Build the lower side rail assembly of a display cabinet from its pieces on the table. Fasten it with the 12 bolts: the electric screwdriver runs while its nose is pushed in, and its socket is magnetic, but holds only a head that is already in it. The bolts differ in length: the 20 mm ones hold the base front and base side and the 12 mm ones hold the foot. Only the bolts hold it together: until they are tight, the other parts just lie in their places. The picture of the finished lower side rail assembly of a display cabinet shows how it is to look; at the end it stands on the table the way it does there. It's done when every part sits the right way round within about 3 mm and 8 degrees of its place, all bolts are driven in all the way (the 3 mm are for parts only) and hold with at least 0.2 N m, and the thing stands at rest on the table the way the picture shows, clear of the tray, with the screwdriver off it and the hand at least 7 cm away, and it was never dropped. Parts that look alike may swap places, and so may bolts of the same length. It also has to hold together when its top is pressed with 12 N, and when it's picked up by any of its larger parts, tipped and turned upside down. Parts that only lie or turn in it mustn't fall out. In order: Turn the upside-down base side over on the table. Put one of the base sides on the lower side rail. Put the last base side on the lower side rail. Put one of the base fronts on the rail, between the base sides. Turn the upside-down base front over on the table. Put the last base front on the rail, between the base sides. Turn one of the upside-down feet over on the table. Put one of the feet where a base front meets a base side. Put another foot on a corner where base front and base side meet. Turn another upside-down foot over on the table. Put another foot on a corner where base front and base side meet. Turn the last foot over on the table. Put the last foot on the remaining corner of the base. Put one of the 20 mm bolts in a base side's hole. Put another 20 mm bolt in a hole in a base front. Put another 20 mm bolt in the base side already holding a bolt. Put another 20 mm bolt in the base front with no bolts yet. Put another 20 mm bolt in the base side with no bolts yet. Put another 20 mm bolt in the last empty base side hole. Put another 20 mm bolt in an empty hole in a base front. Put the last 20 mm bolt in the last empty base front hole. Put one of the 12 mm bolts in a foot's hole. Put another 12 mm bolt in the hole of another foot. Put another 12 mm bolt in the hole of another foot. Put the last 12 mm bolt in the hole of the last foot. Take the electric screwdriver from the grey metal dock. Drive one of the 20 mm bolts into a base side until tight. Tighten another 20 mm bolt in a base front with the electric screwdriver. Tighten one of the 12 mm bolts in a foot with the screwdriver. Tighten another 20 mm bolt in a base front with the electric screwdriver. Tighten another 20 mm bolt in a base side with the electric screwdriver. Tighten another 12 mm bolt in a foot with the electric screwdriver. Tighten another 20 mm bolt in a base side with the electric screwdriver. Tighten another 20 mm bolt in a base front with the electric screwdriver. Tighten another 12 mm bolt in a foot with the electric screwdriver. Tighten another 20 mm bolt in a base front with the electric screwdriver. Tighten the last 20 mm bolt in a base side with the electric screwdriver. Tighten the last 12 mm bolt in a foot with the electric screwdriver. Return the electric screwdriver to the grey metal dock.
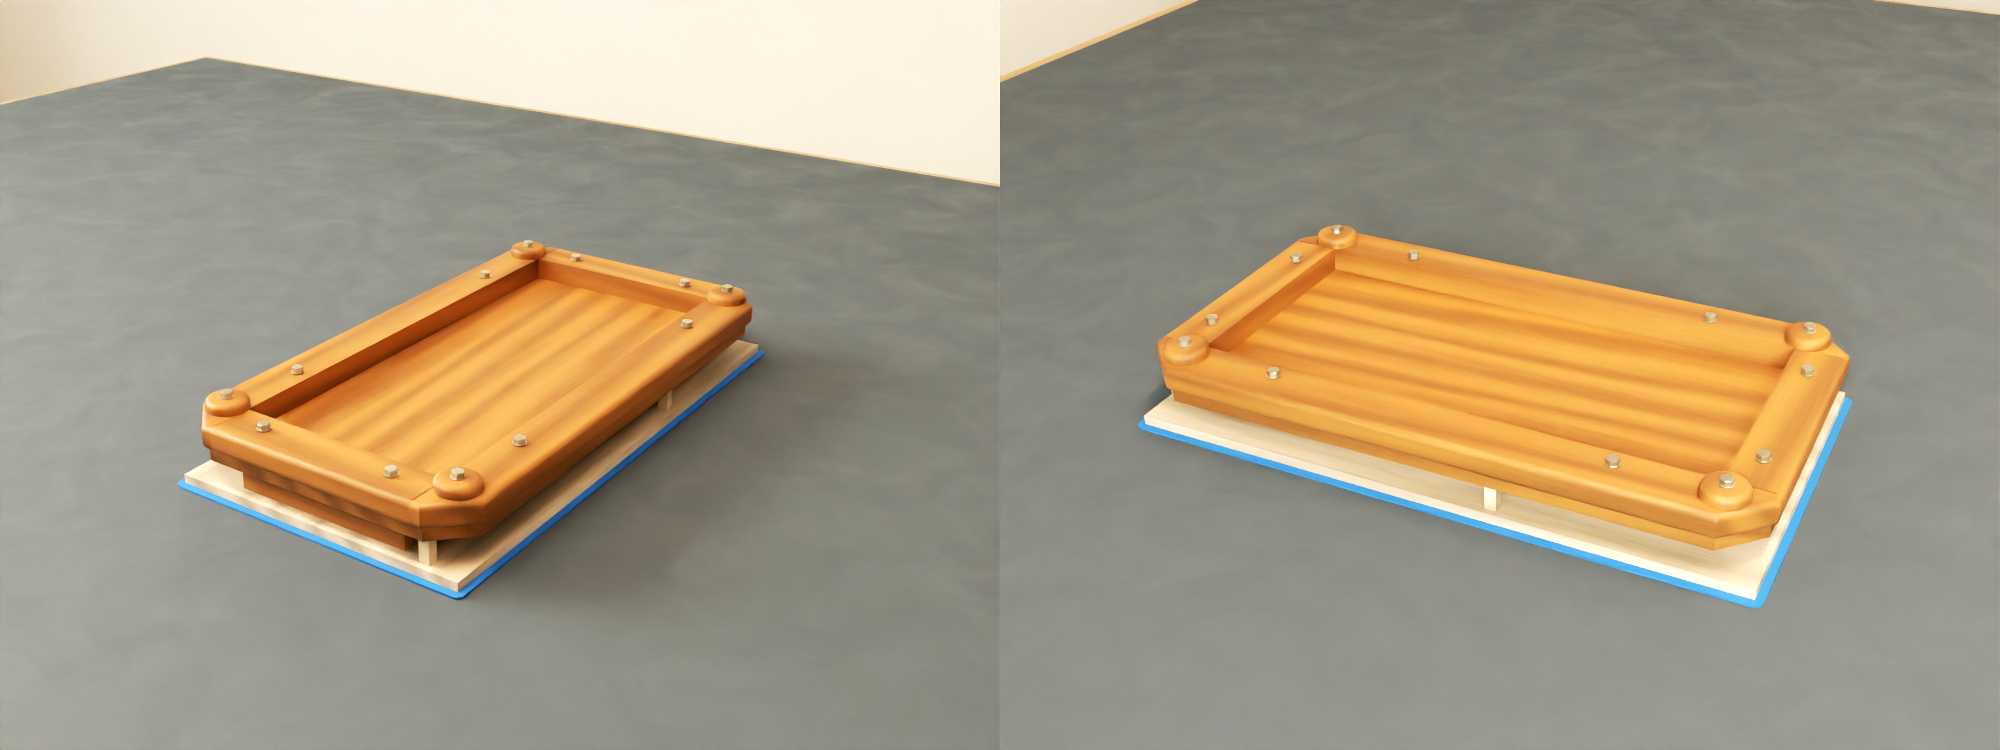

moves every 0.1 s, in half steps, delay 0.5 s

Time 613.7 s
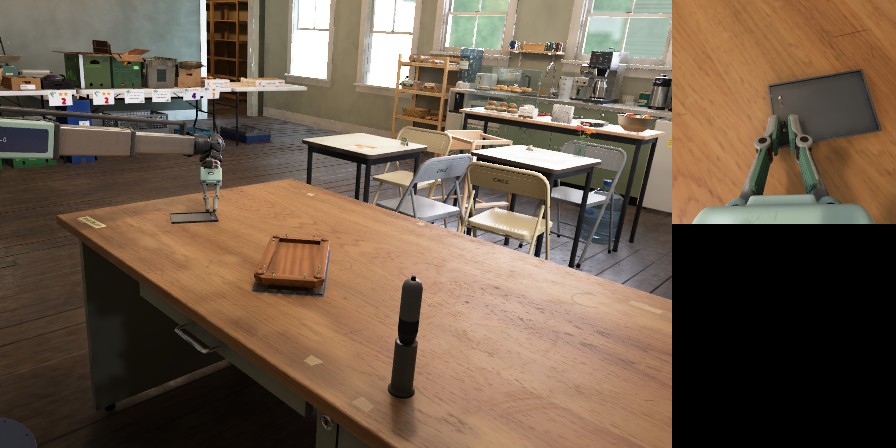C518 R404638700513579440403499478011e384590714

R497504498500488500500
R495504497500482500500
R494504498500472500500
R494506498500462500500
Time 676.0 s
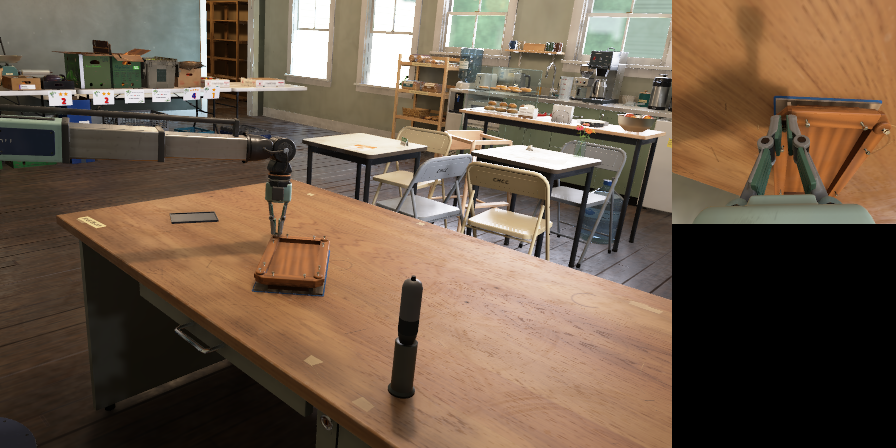C518 R468631631499599489600502506006e445573627

hold
R501502498
R503502500
hold
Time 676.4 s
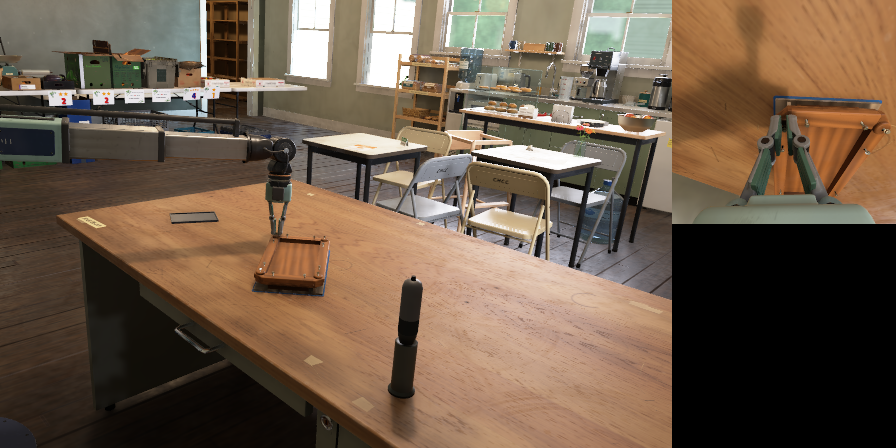C518 R468631631499599489600502506006e445573627

R503502500
R501502498
R498502499
hold
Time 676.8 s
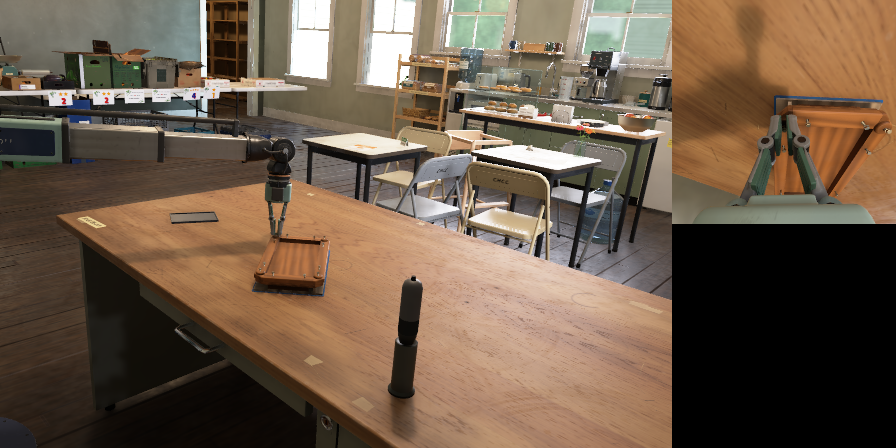C518 R468631631499599489600502507006e445573627

hold
R500502497
hold
hold
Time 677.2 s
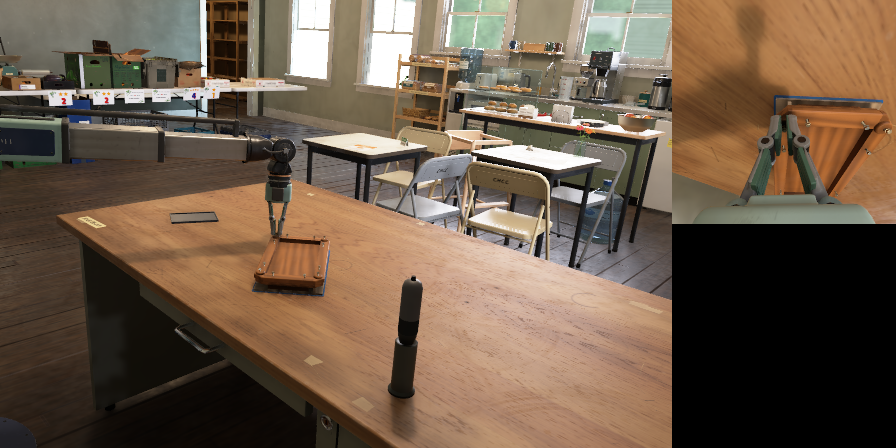C518 R468631631499599489600502506006e445573627

hold
hold
hold
R501502496500500500500
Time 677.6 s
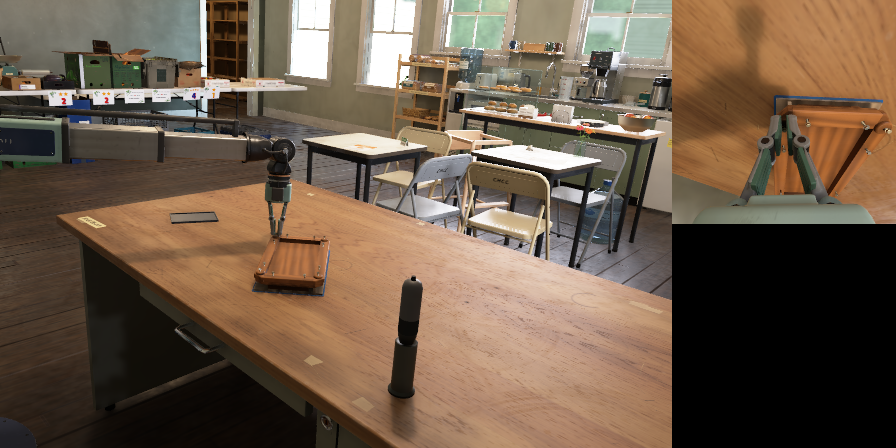C518 R468631631499599489600502507006e445573627

hold
hold
hold
hold
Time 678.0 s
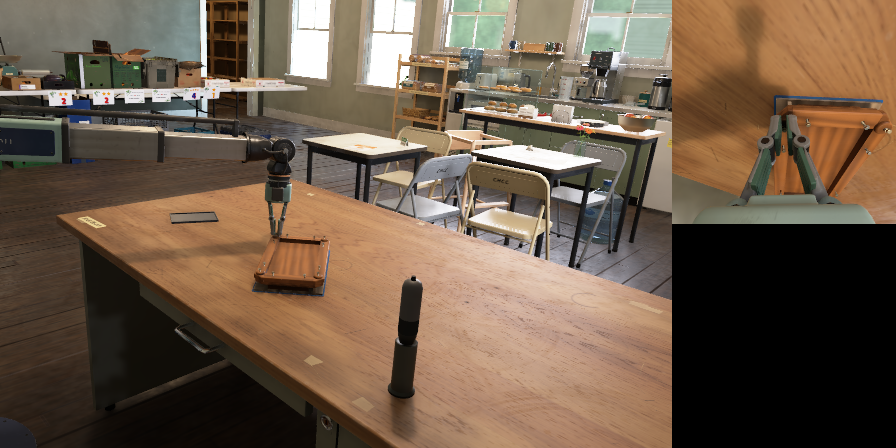C518 R468631631499599489600502507006e445573627

R500502497
R500502500493500500500
R500502503488500499500
R500502503488500499500
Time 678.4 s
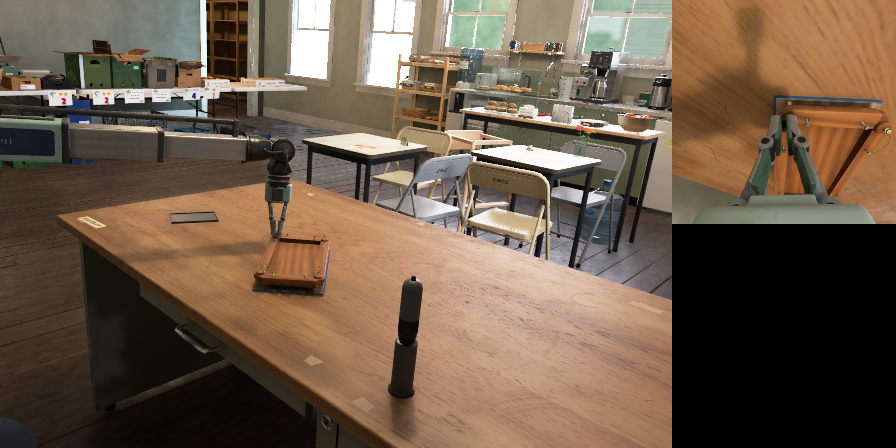C518 R468631631499599489600502507006e445573626

R502502501493500500515
R500502500497500500503
hold
hold
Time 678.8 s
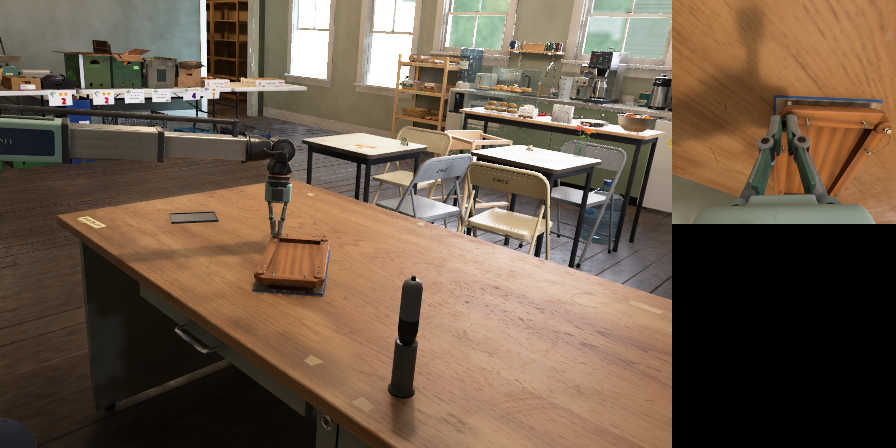C518 R468631631499599488600502507006e445573628

hold
hold
hold
hold
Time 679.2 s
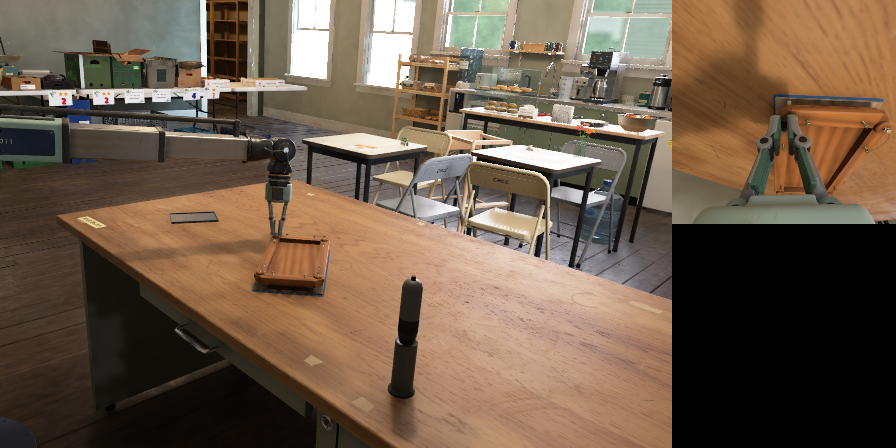C518 R468632631499599484600502506009e445574629

hold
hold
hold
hold
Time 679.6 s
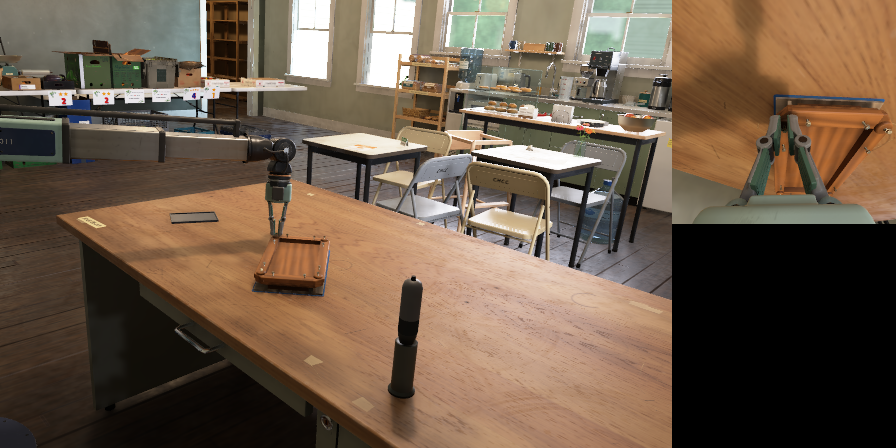C518 R468632631499599484600502506008e445574629

hold
hold
hold
hold
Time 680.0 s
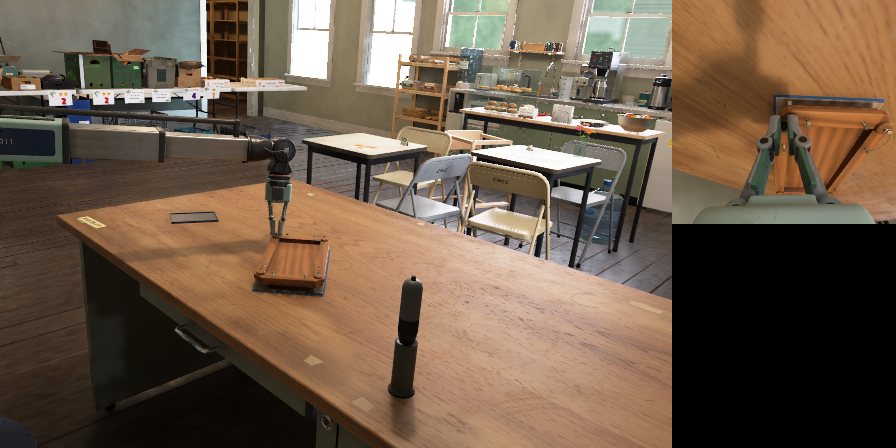C518 R468632631499599484600502506008e445574629

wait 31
R500498500500500500505
R500496500
R500492500
R500486500
R499478502500500500496
R500470500
R500462500501500498500
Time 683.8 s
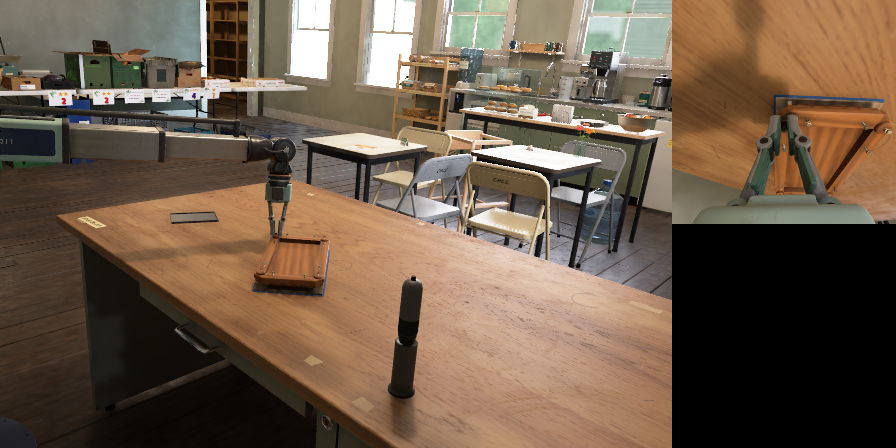C518 R468631631499599484600502506014e445574629

R500458500
R501458498500500497500
R500470500
hold
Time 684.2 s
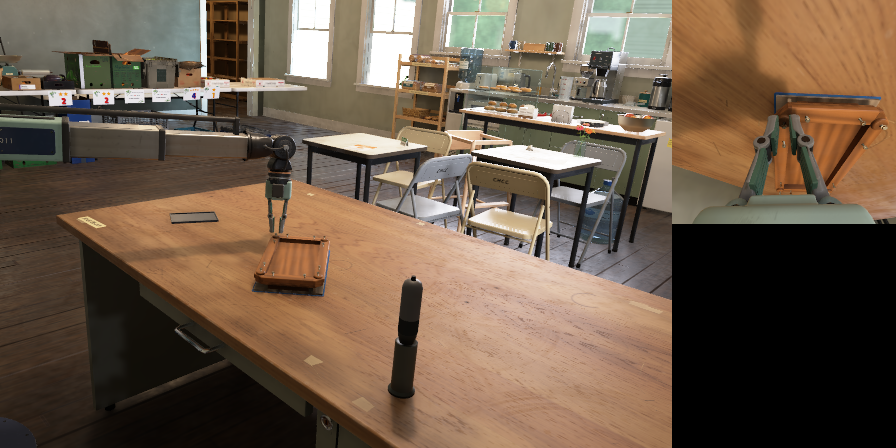C518 R468628631499599484600502506008e445571630

hold
hold
hold
hold
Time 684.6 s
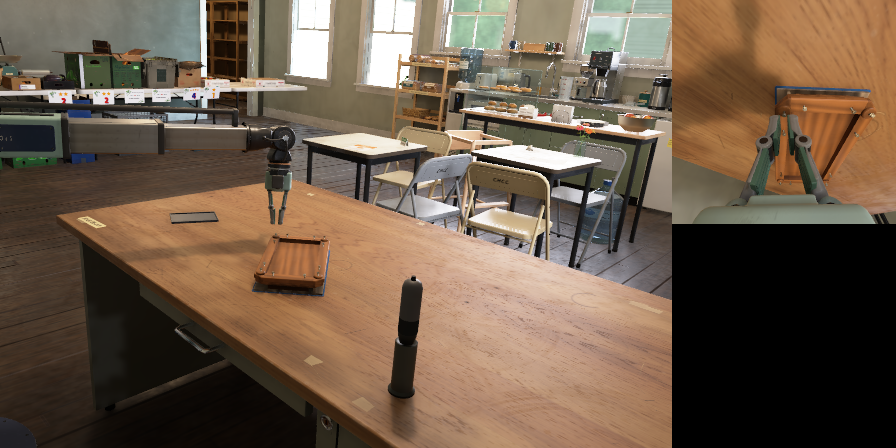C518 R468622631500599484600501506009e444565629

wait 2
B500494500
B500482500
B500467500
B500455500
B500445500
B500439500
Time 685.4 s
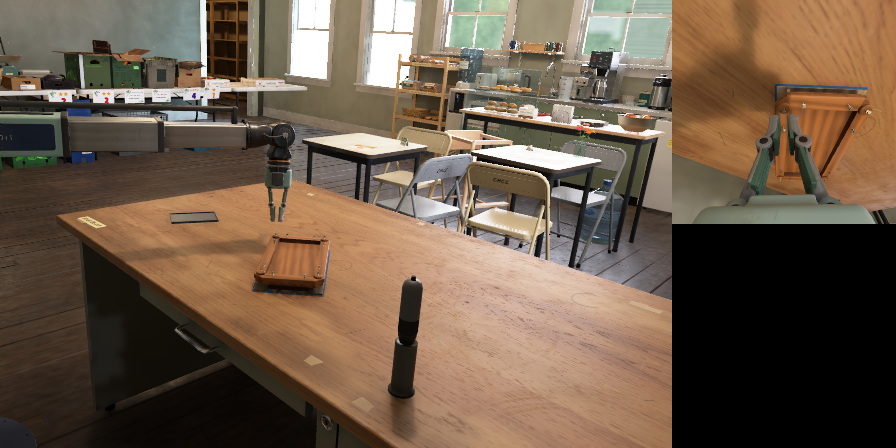C518 R468621631500599484600501506009e445565629

B500438500
B500442500
B500449500
R500500500 B499459500
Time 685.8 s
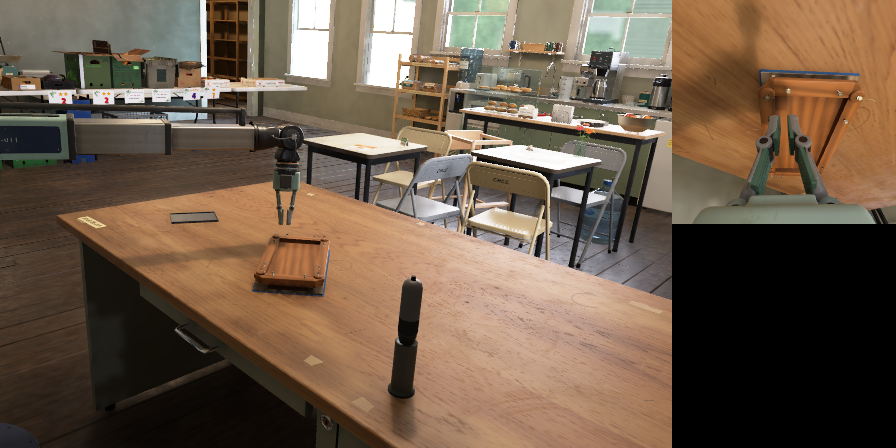C518 R478621621500599484600501506009e457565617

B499472500
B500487500
hold
hold
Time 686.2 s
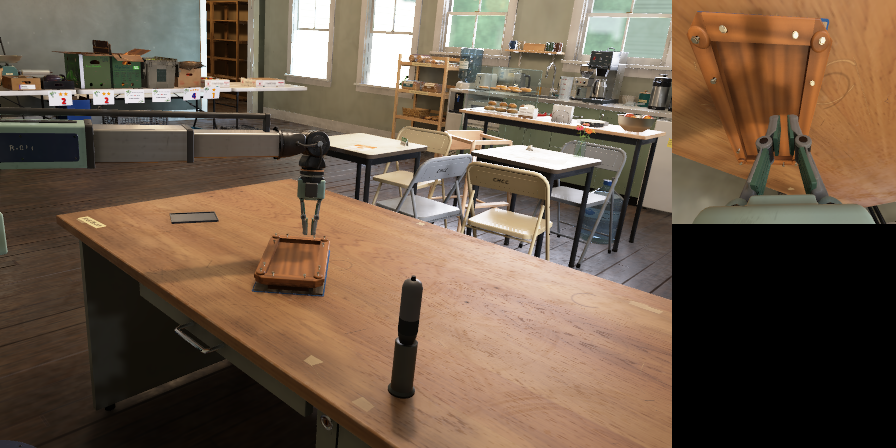C518 R496621603500599484600501506009e474565599

hold
hold
hold
hold
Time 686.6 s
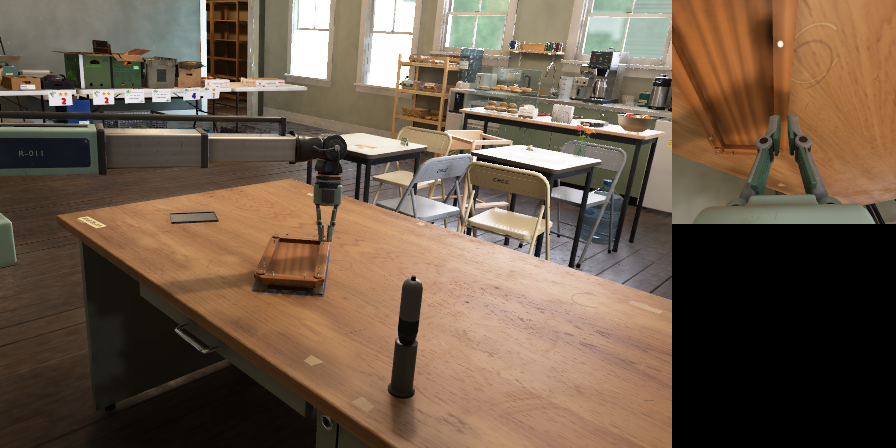C518 R504622595500599484600501506009e480565594

hold
hold
hold
hold
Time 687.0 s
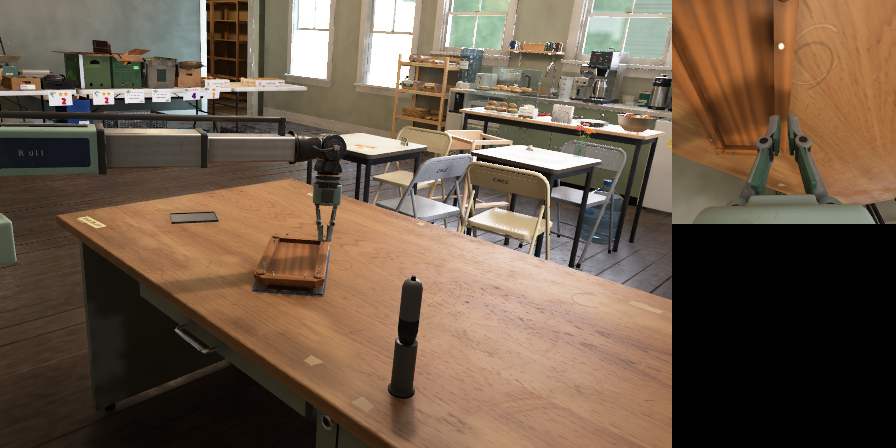C518 R503621595500599484600501506009e479565594

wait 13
R500500500500500500540
R502498494500500500540
R504494483500500500540
R512484459502500501535
R518474432503500500500
R527466406
R531462390504500501500
R534462382504500501500
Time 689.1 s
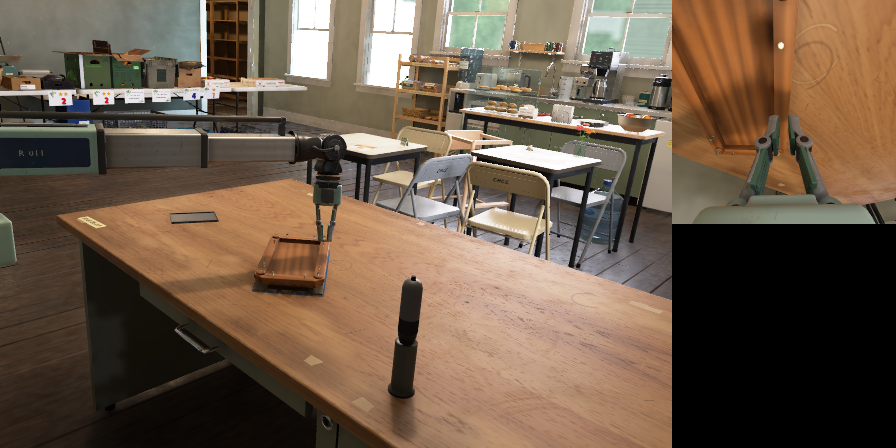C518 R504621595500599484600501506051e479565593

R535462378504500501500
R535460378
R535458378503500500500
R535458378504500501500
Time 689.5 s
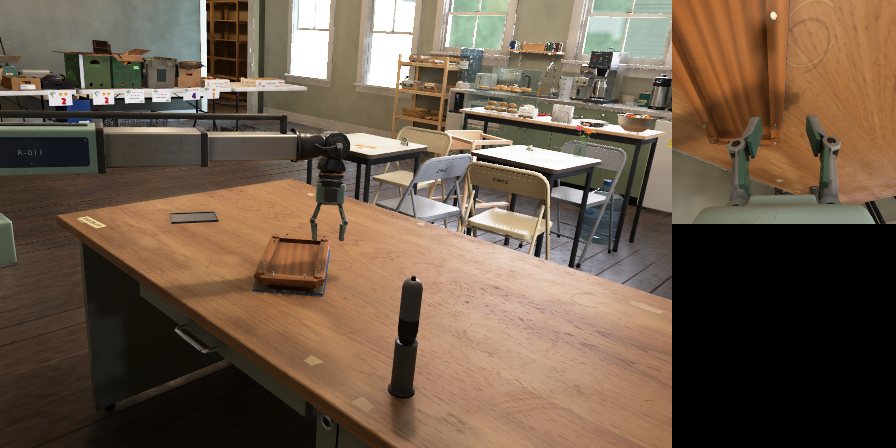C518 R506617584500599485600501506056e482560581

R538458377504500501500
R538458377504500501500
R536458376503500500500
R533460377503500500500
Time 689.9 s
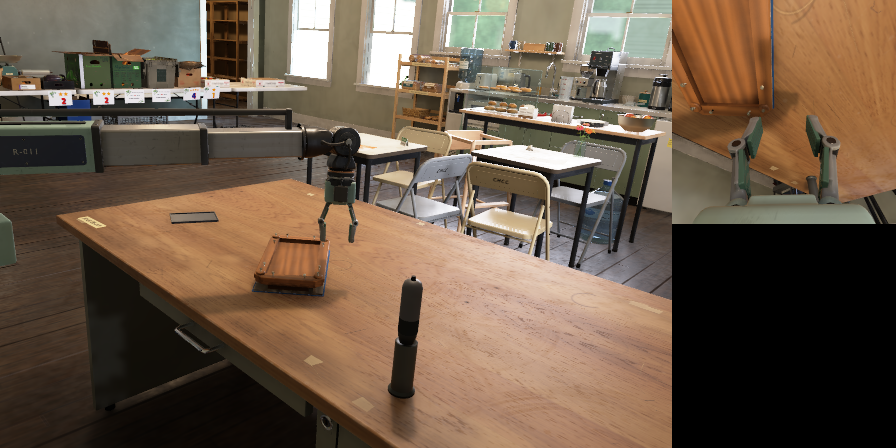C518 R512611565500599487600501506056e488555563

R532462375503500500500
R533462377504500501500
R534462375504500501500
R534462375504500501500
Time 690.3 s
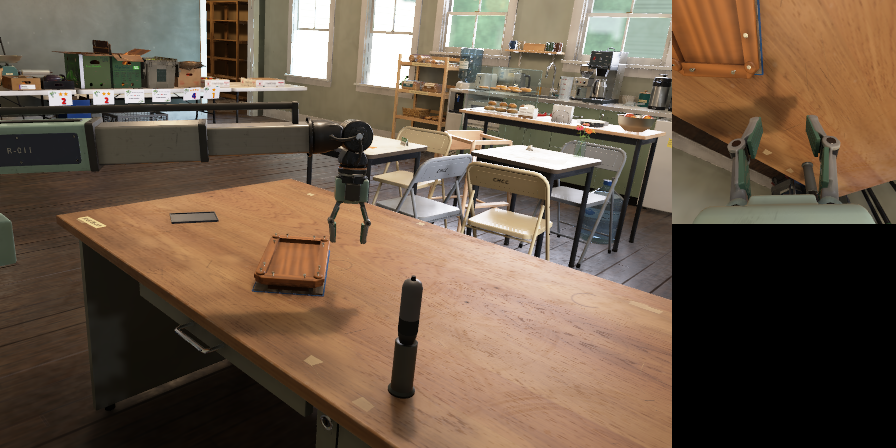C518 R518604545500599490600501507056e493548544

R533460374503500500500
R533458374503500500500
R536458373503500500500
R537460374504500501500
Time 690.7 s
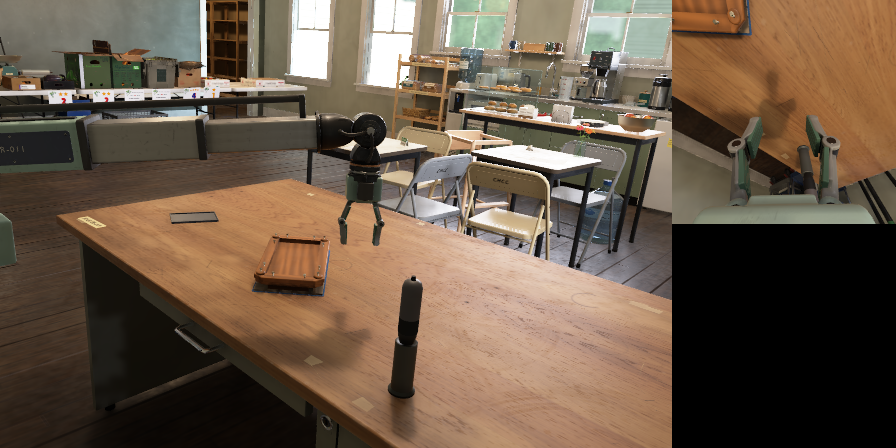C518 R523598526499600492600501507056e498543526

R538462377504500501500
R535464378504500501500
R535468378
R535480378504500498500
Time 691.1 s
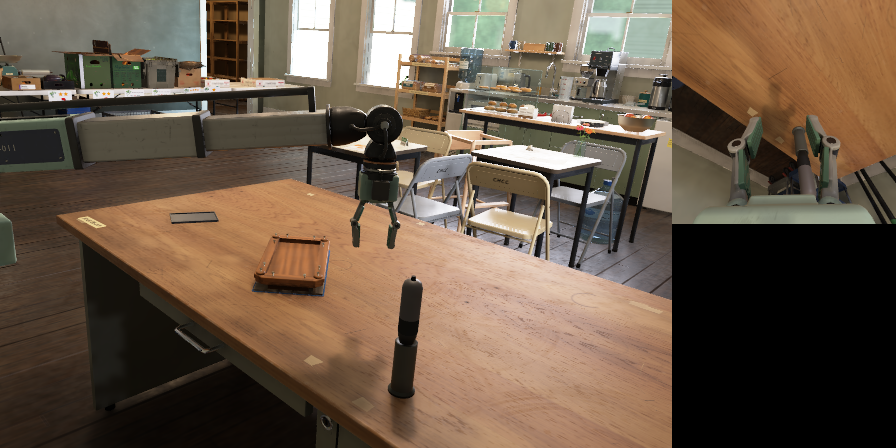C518 R529591505499600494600501507056e504537507

R533492381504500498500
R528502398
R522508420503500500500
R515506452502500501500
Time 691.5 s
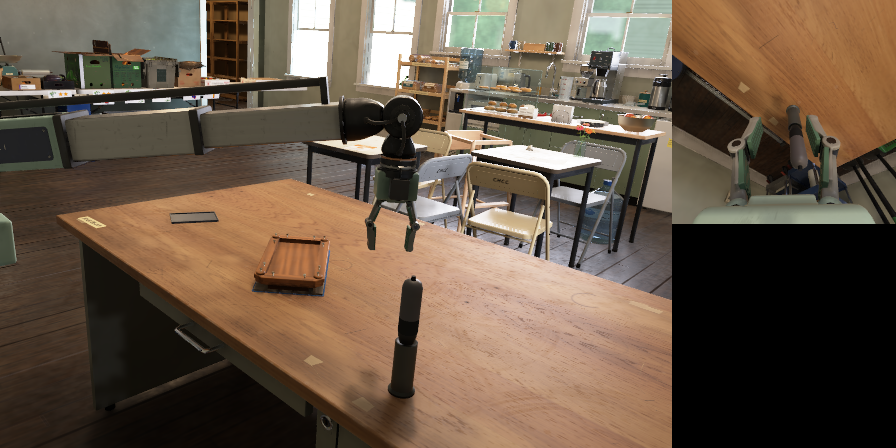C518 R536585483499600497600501507056e510532488

R507504476
hold
hold
hold
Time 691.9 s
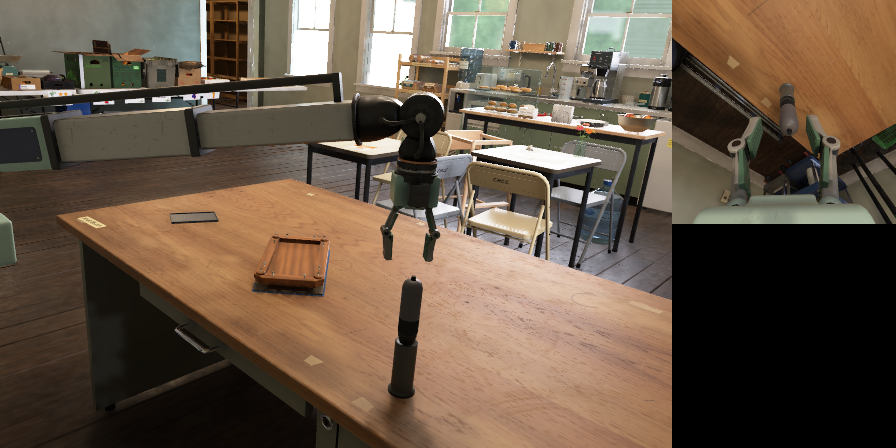C518 R540584467500600499600500507056e515531471

hold
hold
hold
hold
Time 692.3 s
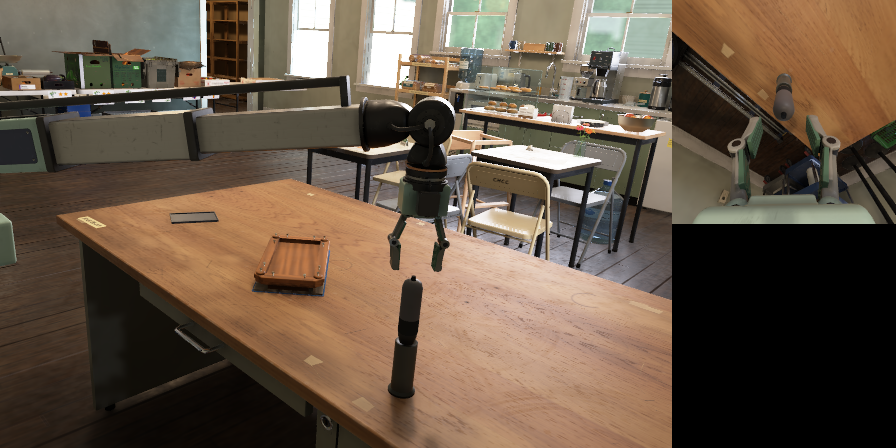C518 R541584463499600500600501507056e517531468

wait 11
R500502500
R500504500
R499514502
R499528502
R499542502
R500554503
R502562501
R500564500
R500560500
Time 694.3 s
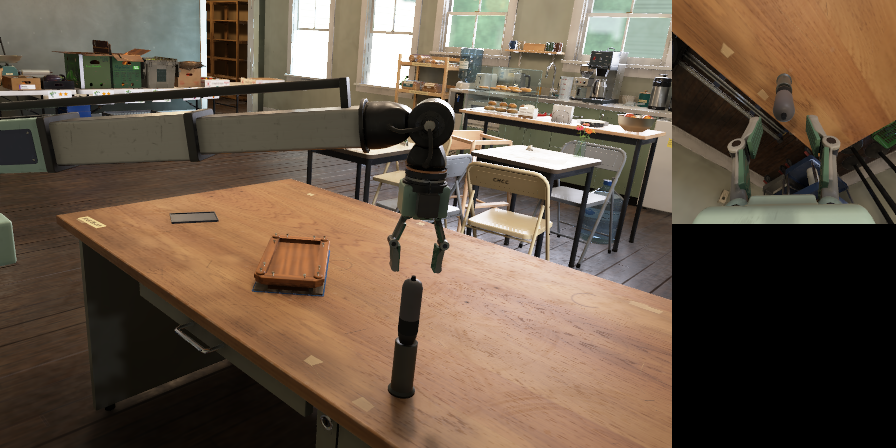C518 R541587463499600500600501507056e516533469

R500550500
R500538500
hold
R500510500500500500460
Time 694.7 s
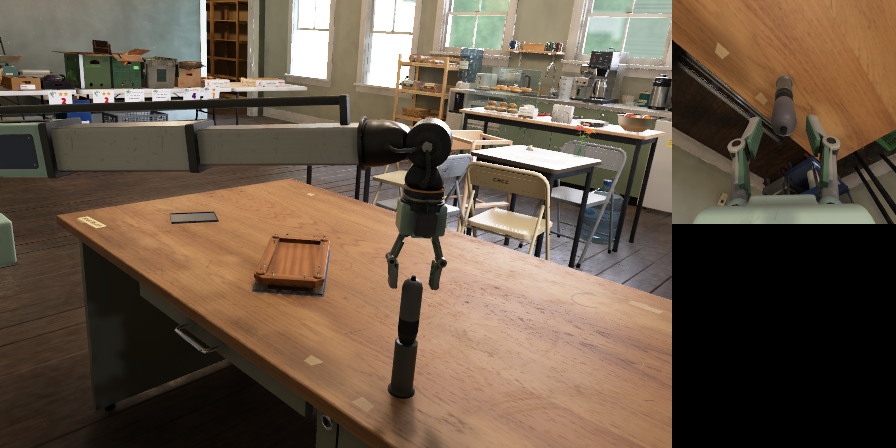C518 R541595463499600500600501507056e516541469

R500504500500500500460
R500502500500500500460
R500500500500500500460
R500502500500500500490
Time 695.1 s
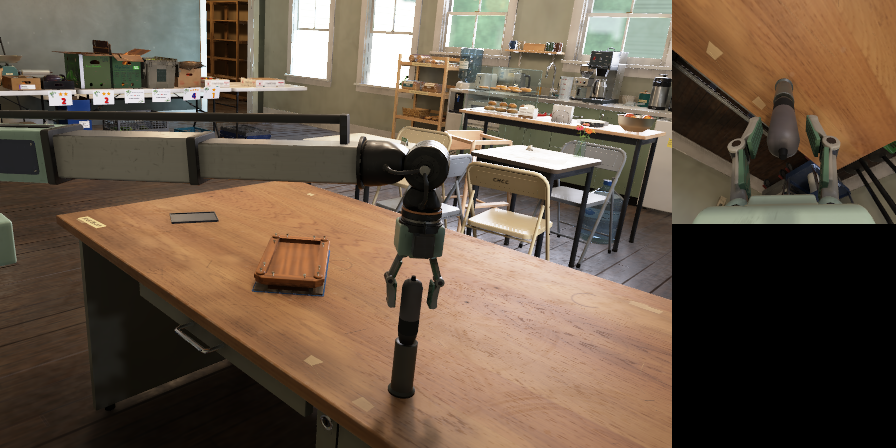C518 R541602463499600500600501507056e516547469

R500502500500500500490
R500502500500500500490
hold
hold
